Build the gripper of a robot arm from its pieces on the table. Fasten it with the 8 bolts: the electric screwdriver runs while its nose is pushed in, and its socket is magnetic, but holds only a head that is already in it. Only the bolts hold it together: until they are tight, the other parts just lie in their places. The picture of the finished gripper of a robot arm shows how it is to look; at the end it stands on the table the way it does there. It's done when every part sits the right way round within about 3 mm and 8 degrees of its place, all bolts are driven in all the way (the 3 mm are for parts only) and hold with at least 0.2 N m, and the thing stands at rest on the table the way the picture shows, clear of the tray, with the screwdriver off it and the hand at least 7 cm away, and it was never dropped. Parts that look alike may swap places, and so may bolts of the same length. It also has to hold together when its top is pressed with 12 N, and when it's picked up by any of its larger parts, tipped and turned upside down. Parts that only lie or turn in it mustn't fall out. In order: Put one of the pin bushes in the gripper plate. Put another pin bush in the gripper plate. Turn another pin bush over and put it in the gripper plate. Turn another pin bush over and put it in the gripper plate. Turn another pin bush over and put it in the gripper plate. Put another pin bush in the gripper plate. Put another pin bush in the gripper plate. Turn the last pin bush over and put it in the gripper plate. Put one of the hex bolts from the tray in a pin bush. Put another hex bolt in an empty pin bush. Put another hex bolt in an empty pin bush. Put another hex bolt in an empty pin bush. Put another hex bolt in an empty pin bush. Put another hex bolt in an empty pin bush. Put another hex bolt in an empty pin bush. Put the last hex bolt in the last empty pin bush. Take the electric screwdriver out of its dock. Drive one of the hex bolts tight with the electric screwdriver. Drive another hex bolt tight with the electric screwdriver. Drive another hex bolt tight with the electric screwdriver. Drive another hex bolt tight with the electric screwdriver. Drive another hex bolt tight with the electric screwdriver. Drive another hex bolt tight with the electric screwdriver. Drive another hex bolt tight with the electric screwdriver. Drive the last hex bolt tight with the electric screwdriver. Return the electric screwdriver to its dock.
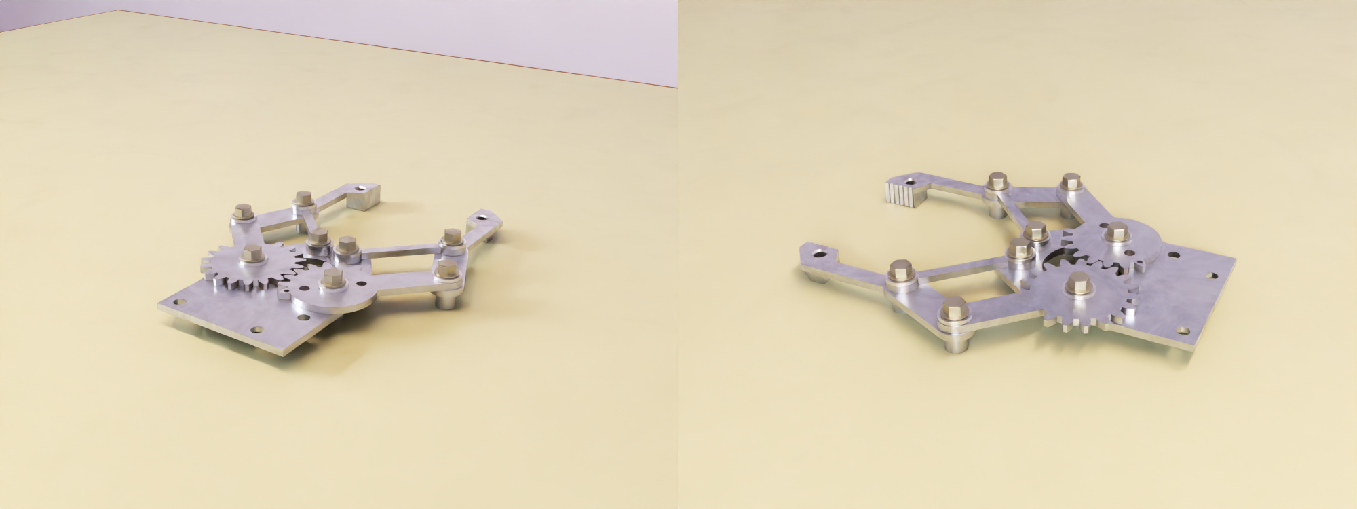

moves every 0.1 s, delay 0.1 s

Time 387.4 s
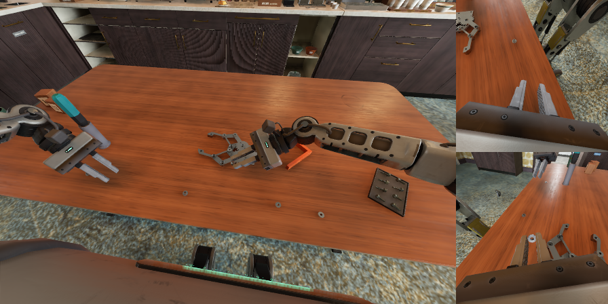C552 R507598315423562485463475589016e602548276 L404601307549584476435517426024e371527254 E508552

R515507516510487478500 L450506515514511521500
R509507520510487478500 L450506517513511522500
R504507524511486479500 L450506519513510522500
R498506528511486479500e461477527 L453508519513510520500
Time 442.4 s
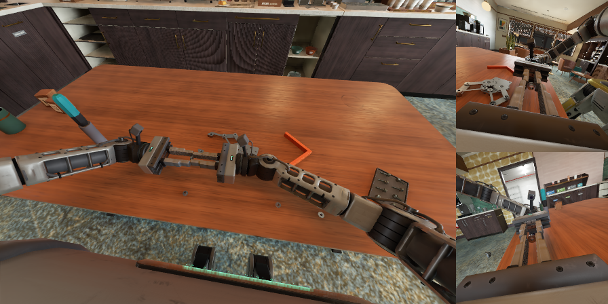C552 R472590314401500514514501599016e584582263 L472590314599500486486500401022e382553272 E508552

L500500500
L493500501
L483500501
L477501492
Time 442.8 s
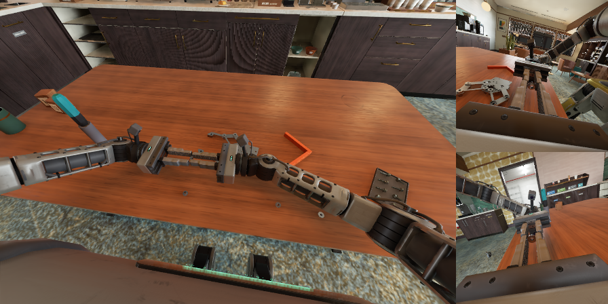C552 R472590314401500514514501599016e584582263 L469590314599500486486500401022e381552271 E508552

L478501479500500500505
R507500501501500498500 L489500464
R515502502501499496500 L503500454500500500497
R519504506501497489500 L511500451
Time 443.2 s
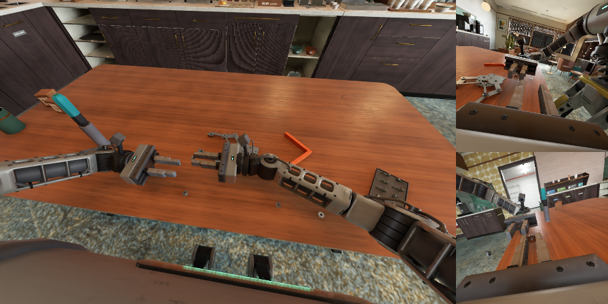C552 R475591315401503514514500599016e586580264 L464590300599500486486500401026e376546263 E508552

R518507511501496481500 L512500453
R518509517502495476500e516442541 L510500462
R519510519502494474500 L508500472
R520510521502494473500 L506501481
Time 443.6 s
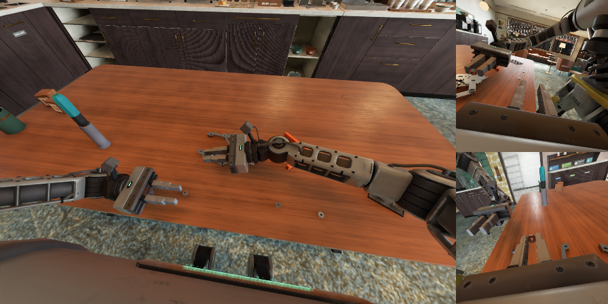C552 R484595322408539506504494600016e593558278 L469590282599500486486500401024e373541258 E508552

R521510520502494473500 L504501488
R522510520502495474500 L503500492
R522509520502495474500 L502500494
R522508520502494473500
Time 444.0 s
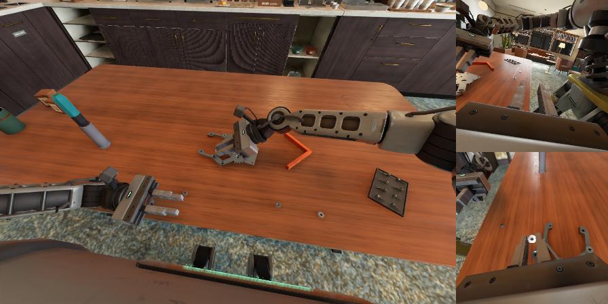C552 R494599330430571500492492599016e588538289 L470590279599500486486500401024e373541257 E508552

R523508520502494473500 L500500499
R523507520503494474500
R523506520503494474500
R523506521502495474500
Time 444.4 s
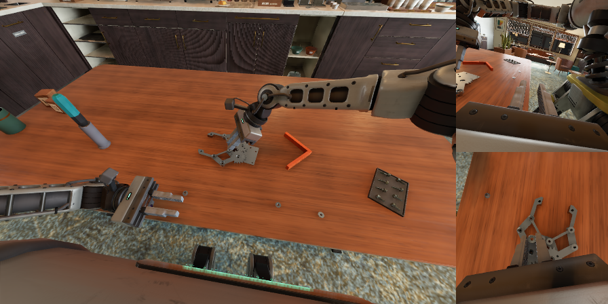C552 R503602338458591498482493598016e576525295 L470590279599500486486500401024e373541257 E508552

R523507521502495474500
R522509519502495476500
R519511517502495479500
R512515512502497486500
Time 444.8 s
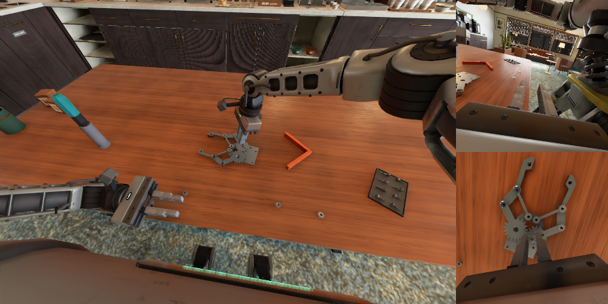C552 R513606346493600499473499596016e561523298 L470590279599500486486500401024e373541257 E508552

R505517505501498493500
R502515501500499497500
R500510501
R500507500
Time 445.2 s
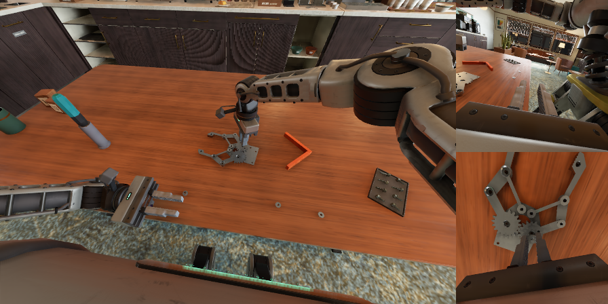C552 R514612348500600499471501596016e557527298 L470590279599500486486500401024e373541257 E508552

R500505499
hold
hold
hold
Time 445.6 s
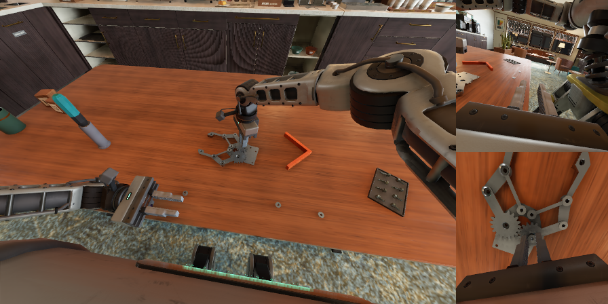C552 R514613348500600499471501596016e557528298 L470590279599500486486500401024e373541257 E508552

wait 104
R500501500
R500504500
R499506500
hold
R500502500
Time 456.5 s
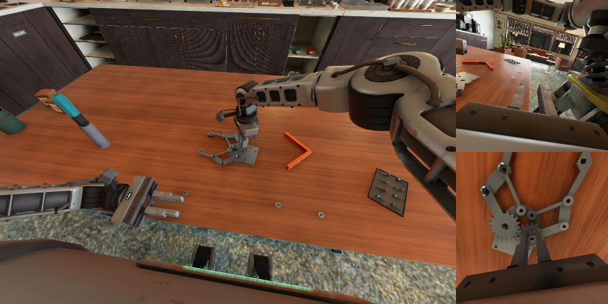C552 R514615348500600499472501596016e556529298 L470590279599500486486500401024e373541257 E508552

R500502500
R500502500
hold
R500500500
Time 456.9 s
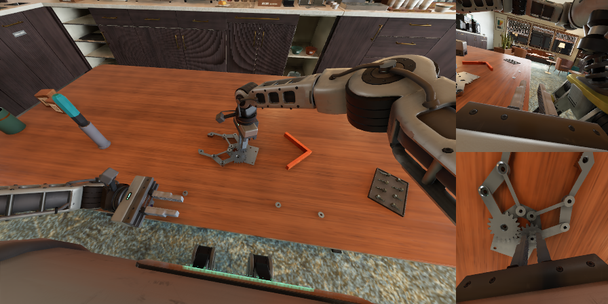C552 R514615348500600499471501596016e556530298 L470590279599500486486500401024e373541257 E508552

hold
hold
hold
hold
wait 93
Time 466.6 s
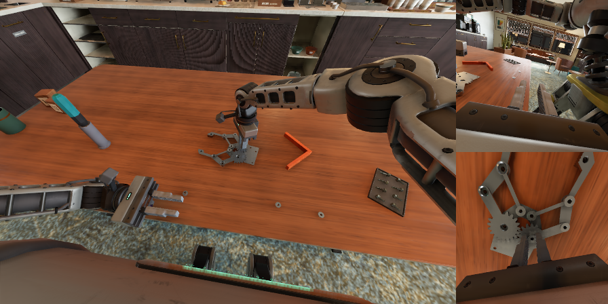C552 R514615348500600499471501596016e556530298 L470590279599500486486500401024e373541257 E508552

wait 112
R500501500
hold
R500501499
R500500499500500500515
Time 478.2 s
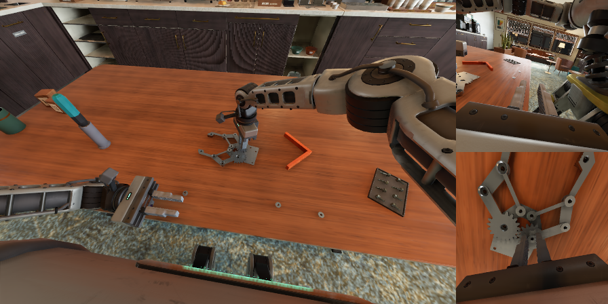C552 R514616348500600499471501596016e556530298 L470590279599500486486500401024e373541257 E508552

R500500500500500500507
hold
hold
R500496500
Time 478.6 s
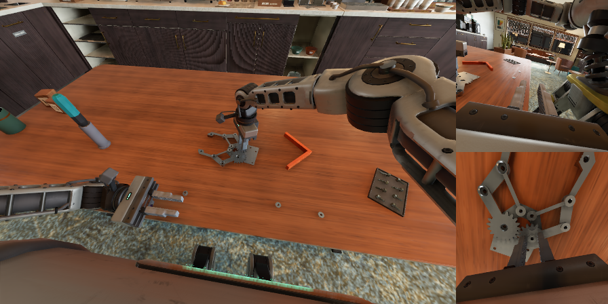C552 R514616348500600499472501596023e556530298 L470590279599500486486500401024e373541257 E508552

R500486499
R503475498500498500500
R509464493500493500500e517470498
R515459487500487500500
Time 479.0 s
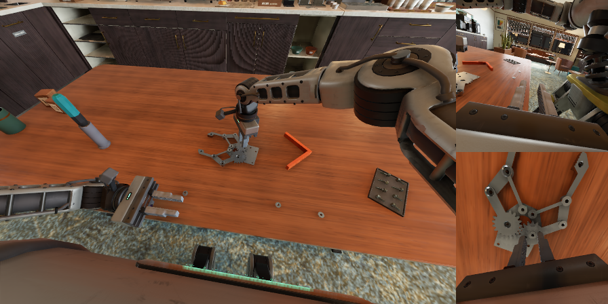C552 R515605346500600500467500594023e561521298 L470590279599500486486500401024e373540257 E508552

R522459480500480500500
R527461476500474500500
R529463474499472500500
R529466472499472500500
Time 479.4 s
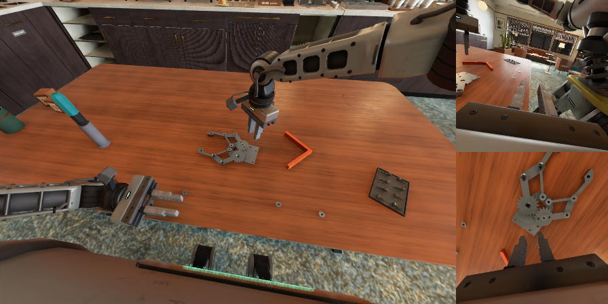C552 R525589338500600500440500580023e577507292 L470589279599500486486500401024e372540257 E508552

R526472471499472500500e535479480
R523479470499472499500
R518488469499471499500
R514498467499471500500
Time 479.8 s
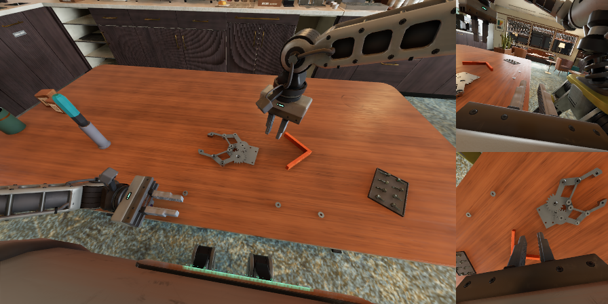C552 R536579323500600500410500544023e591501283 L470591279599500486486500401024e373541257 E508552

R511507466499472500500
R507517465500472500500
R503527464500472500500e511508494
R501533462499473500500
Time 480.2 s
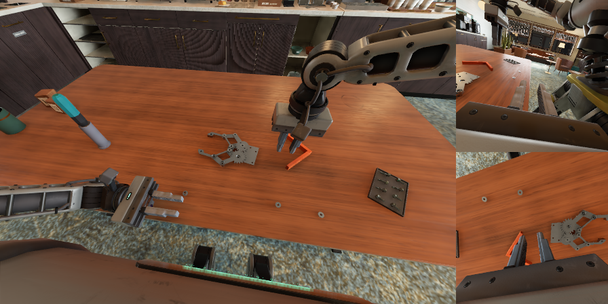C552 R539585308500600500400500502023e599503278 L470590279599500486486500401024e373541257 E508552

R499537461499473500500
R499538462500474500500
R499538466500477500500
R499534474500482500500
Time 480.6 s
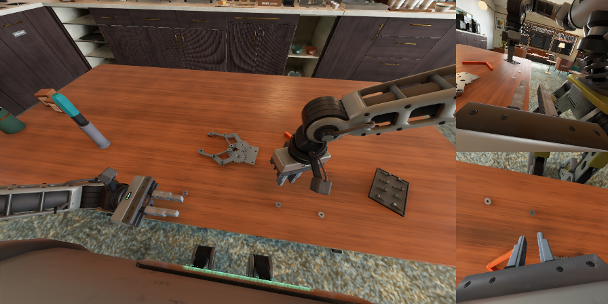C552 R539602292500600500407500464023e600511280 L470590279599500486486500401024e373540257 E508552

R499527485500490500500e499521506
R500520494500496500500e501522503
R501514499
R501510500
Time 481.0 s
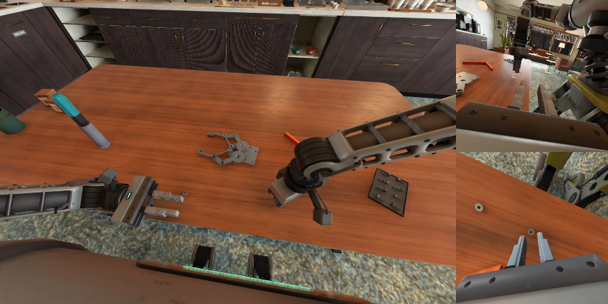C552 R539611288500600500411500455023e600519282 L470590279599500486486500401024e373541257 E508552

R500506501
R500504501
hold
hold
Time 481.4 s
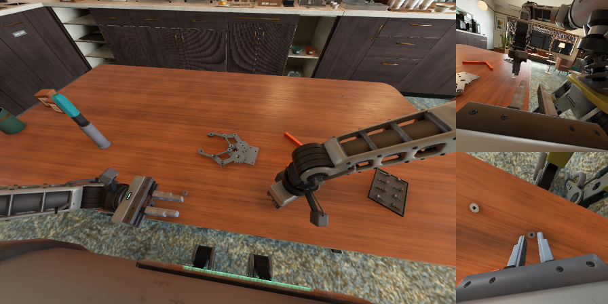C552 R539614288500600500411500455023e600521282 L470591279599500486486500401024e373541257 E508552

hold
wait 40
R500502500
R499509501
R499513502e500515501
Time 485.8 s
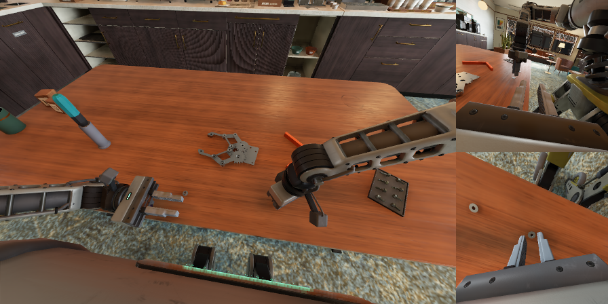C552 R539615289500600500410500455023e599522283 L470590279599500486486500401024e373541257 E508552

R500511501e503517498
R501507501
R500504501
R500502501
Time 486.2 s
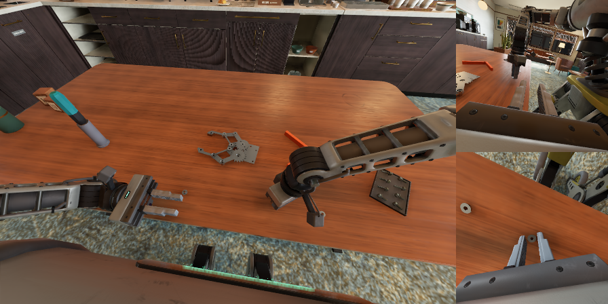C552 R539617289500600500410500455023e600525282 L470589279599500486486500401024e372539257 E508552

hold
R500501500
hold
R500501500500500500477
hold
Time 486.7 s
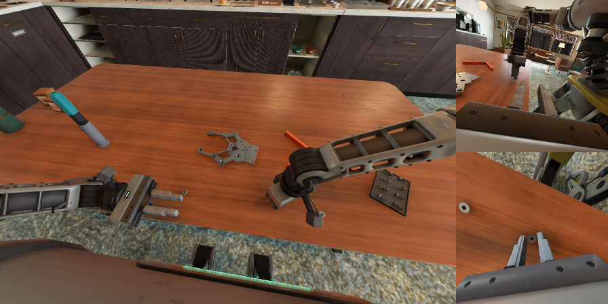C552 R539618289500600500410500455016e600525282 L470589279599500486486500401024e372539257 E508552

hold
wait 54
R500498500
R500491500
R499481502500501500500
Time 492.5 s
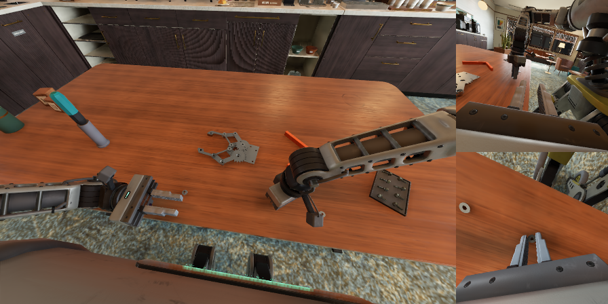C552 R539615289500600500410500456016e600524282 L470589279599500486486500401024e372539257 E508552

R496470507500503500500
R491465514500507500500
R483473526499514500500
R476485536499519500500
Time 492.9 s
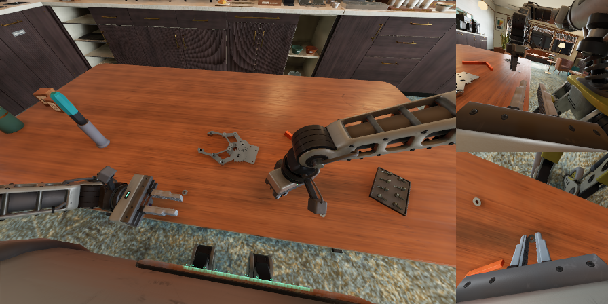C552 R533603298500600499405500470016e598517283 L470589279599500486486500401024e372539257 E508552

R473495540500522500500
R473500540501523500500
R473501540500523500500e467504517
R472501541500523500500
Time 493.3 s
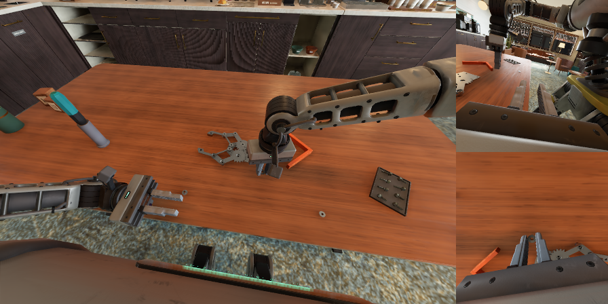C552 R523602313500600499400500500016e585518291 L470588279599500486486500401024e372539257 E508552

R473500541501523500500
R475502539501522500500
R479508534501519500500 L500500500
R483512527501515500500
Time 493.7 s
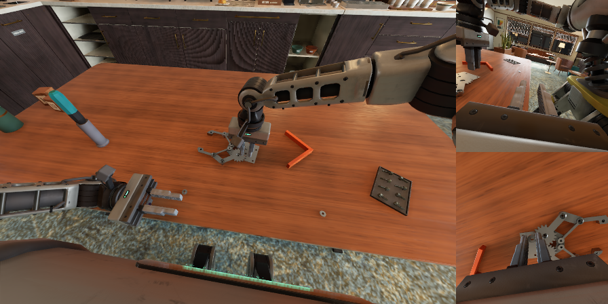C552 R512603330500600499405501532016e570522296 L470588279599500486486500401024e372539256 E508552

R490515516501509500500
R496516506
R500513502
R500509501
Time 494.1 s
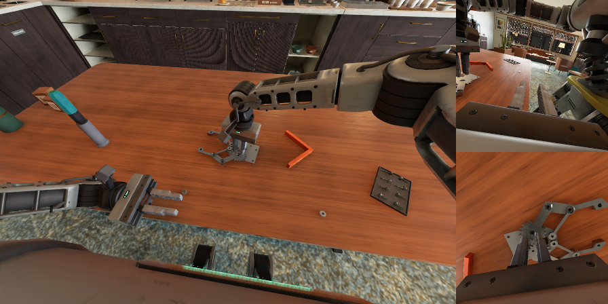C552 R509609334500600499408500540016e565527298 L470588279599500486486500401024e372539256 E508552

R500505500
R500504499500500500500
hold
hold
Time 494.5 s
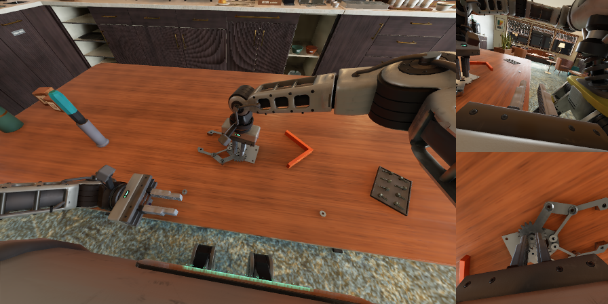C552 R509610334500600499408500540016e565528298 L470588279599500486486500401024e372539256 E508552

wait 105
R500503500
R499506500
R499505500
R500503500
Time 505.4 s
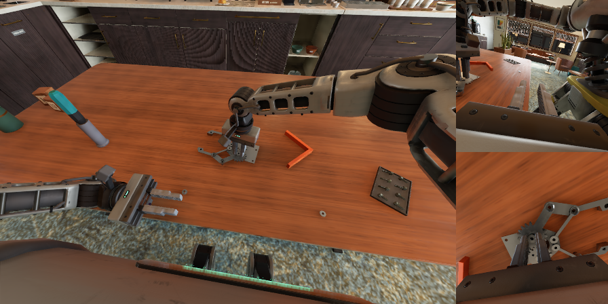C552 R509612334500600499408501540016e564529298 L470588279599500486486500401024e372539256 E508552

hold
R500501500
hold
hold
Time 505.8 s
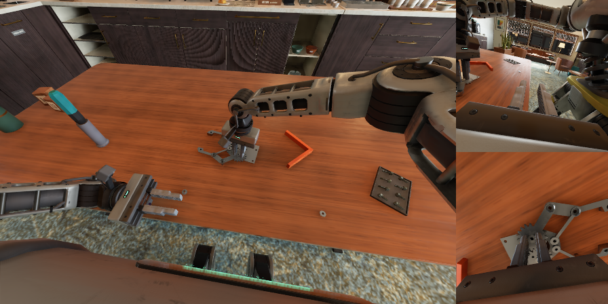C552 R509612334500600499408501540016e564529298 L470588279599500486486500401024e372539256 E508552

hold
hold
hold
hold
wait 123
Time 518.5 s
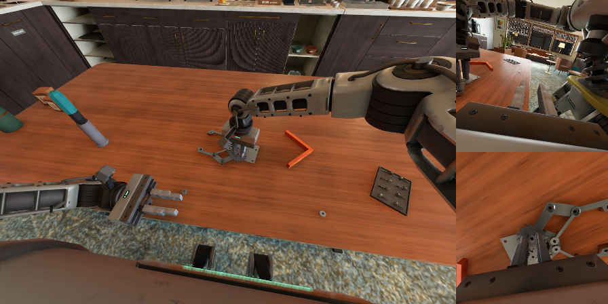C552 R509612334500600499408501540016e564529298 L470588279599500486486500401024e372539256 E508552

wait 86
R500501500
R500502500
hold
hold
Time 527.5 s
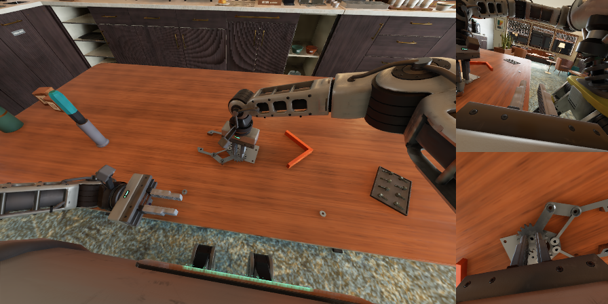C552 R509613334500600500408500540016e564530298 L470588279599500486486500401024e372539256 E508552

R500501500500500500515
R500501500500500500507
hold
hold
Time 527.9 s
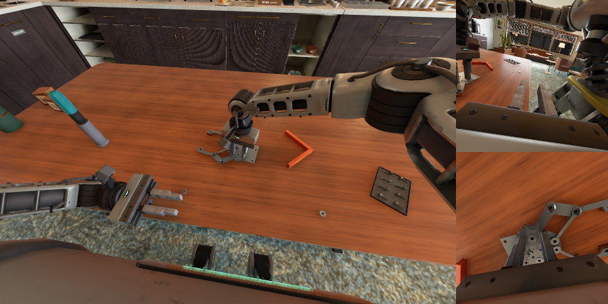C552 R509613334500600500408500540023e564530298 L470588279599500486486500401024e372539256 E508552

R500497500
R500489500
R502479498
R509472491
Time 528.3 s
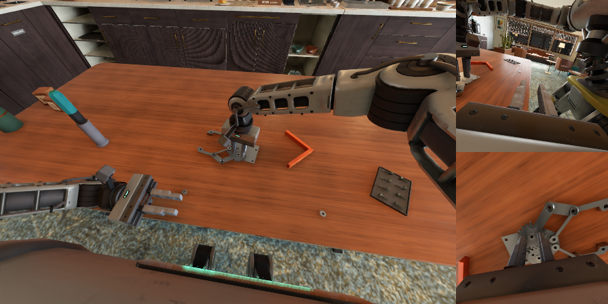C552 R509608334500600500408500540023e566527297 L470588279599500486486500401024e372539256 E508552

R519474483
R530485476
R537496470e541486486
R539501467
